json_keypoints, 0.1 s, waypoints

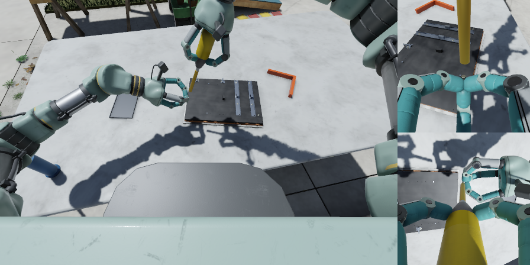R 516 -2 1036, -9 30 -95, 50 84 22, 28, tips 0 -24 131, 18 10 132, -19 10 132. L 503 40 897, 15 -87 -47, -80 -39 46, 0, tips 0 7 133, 7 -4 133, -7 -4 133. Base. Head 0 59. Camera 95 1 1343, 52 0 -86, 0 -100 0
{"right": {"points": [526.8, -38.0, 1150.5, 504.3, -22.5, 1031.2, 528.1, 17.8, 1041.6], "thumb": [0.0, -23.6, 131.5], "index": [18.4, 9.7, 131.7], "middle": [-19.1, 9.9, 131.9]}, "left": {"points": [485.1, 144.5, 953.2, 495.1, 36.2, 901.6, 511.1, 43.9, 892.4], "thumb": [0.0, 7.2, 133.3], "index": [6.6, -3.6, 132.8], "middle": [-6.9, -4.0, 133.4]}, "base": [0.0, 0.0, 0.000], "head": [0.001, 1.021]}

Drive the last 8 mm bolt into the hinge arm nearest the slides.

{"right": {"points": [526.6, -37.7, 1151.6, 509.4, -16.7, 1033.5, 523.2, 12.7, 1041.5], "thumb": [-1.0, -2.7, 115.6], "index": [-2.6, -3.3, 114.7], "middle": [5.0, -8.1, 108.9]}, "left": {"points": [485.0, 142.6, 959.4, 495.6, 31.2, 914.8, 511.7, 38.4, 905.4], "thumb": [0.0, 3.5, 130.3], "index": [1.5, 0.0, 128.3], "middle": [-1.0, -0.9, 129.5]}, "base": [-0.2, 0.1, -0.001], "head": [0.015, 1.021]}
